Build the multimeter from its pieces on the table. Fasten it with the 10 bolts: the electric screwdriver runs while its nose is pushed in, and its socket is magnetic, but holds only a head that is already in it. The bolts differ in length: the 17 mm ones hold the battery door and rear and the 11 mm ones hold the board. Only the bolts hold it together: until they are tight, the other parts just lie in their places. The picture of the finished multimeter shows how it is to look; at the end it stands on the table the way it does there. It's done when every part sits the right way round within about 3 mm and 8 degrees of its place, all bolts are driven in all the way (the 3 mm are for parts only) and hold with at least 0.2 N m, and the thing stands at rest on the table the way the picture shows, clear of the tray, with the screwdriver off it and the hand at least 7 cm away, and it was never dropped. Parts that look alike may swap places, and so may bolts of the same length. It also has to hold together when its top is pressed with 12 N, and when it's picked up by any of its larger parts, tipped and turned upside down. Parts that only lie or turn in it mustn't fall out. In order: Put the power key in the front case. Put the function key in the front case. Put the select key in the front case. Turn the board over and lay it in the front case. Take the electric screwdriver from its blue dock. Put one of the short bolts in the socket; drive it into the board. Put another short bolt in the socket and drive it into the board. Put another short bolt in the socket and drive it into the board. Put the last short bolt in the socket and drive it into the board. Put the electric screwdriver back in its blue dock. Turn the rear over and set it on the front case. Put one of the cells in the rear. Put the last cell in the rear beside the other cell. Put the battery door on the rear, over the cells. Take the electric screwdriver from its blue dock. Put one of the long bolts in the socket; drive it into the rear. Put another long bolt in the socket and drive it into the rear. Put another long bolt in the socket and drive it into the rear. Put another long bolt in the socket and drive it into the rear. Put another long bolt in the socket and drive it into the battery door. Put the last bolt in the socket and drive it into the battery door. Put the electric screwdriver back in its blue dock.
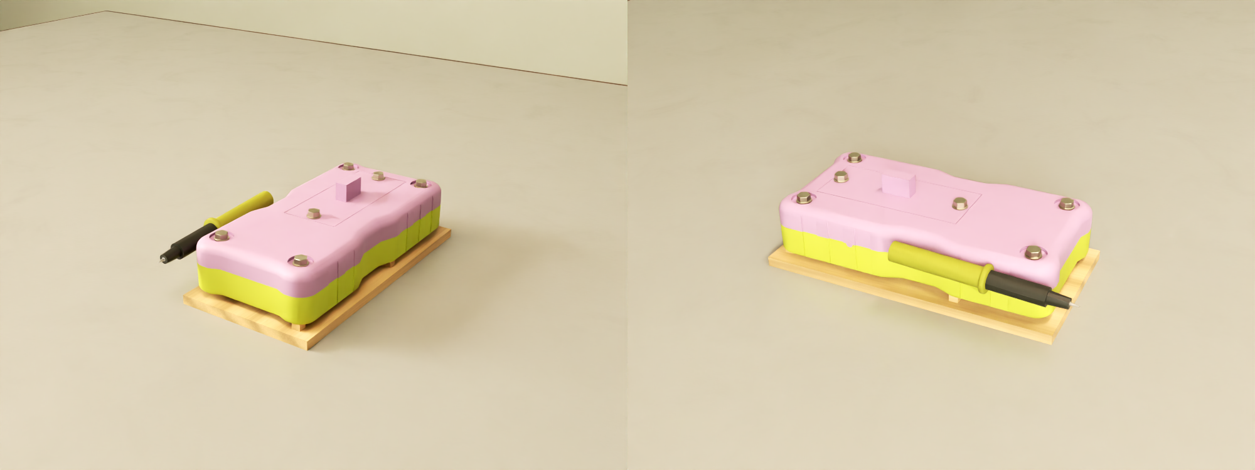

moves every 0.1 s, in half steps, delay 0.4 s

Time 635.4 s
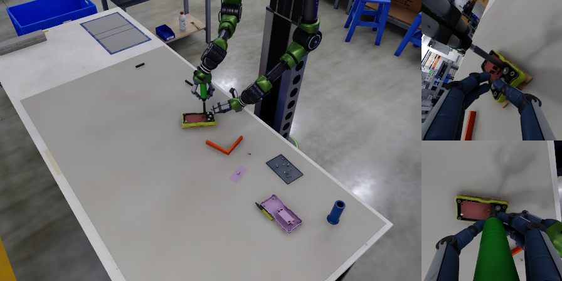C546 R493771591502600499595498532019t500482644i512517645m488520646e529706680 L508791584407537494529580552004t500511645i512490647m488490647e613706617

hold
R501512508
R500512510
hold
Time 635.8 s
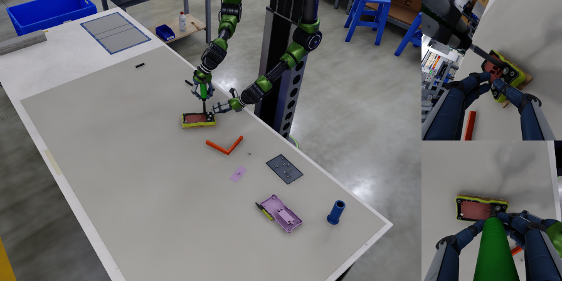C546 R493771591502600499595498532019t500482644i512517645m488520646e529706680 L508791584407537494529580552004t500511645i512490647m488490647e613706617

hold
hold
R501514506
R502512507
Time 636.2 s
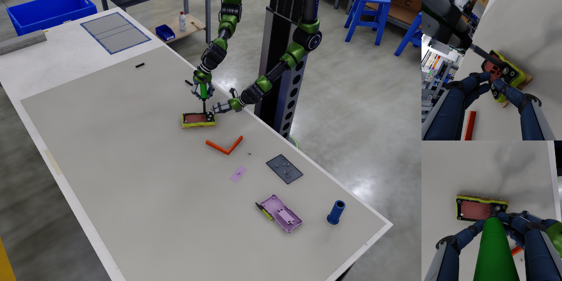C546 R493771591502600499595498532019t500482644i512517645m488520646e529706680 L508791584407537494529580552004t500511645i512490647m488490647e613706617

hold
R503512510
R503514510
hold
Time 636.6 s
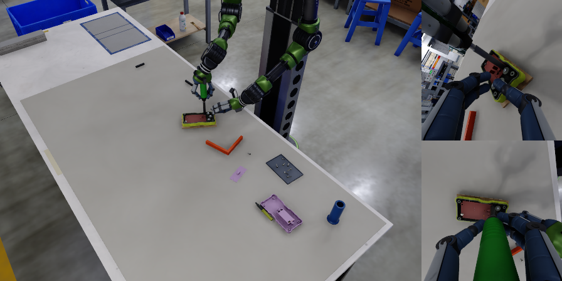C546 R493771591502600499595498532019t500482644i512517645m488520646e529706680 L508791585407537494529580552004t500511645i512490647m488490647e613706617

R501512511
R500512510
hold
R498514509
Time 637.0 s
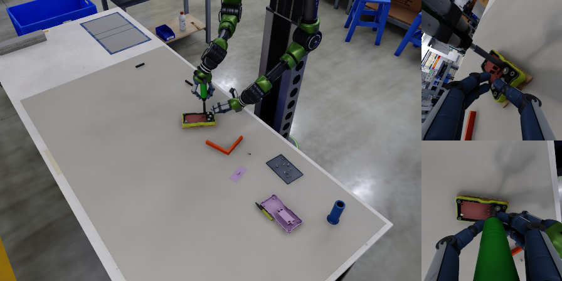C546 R493771591502600499595499532019t500482644i512517645m488520646e529706681 L508791584407537494529580552004t500511645i512490647m488490647e613706617

hold
R498512506m500473488
hold
hold
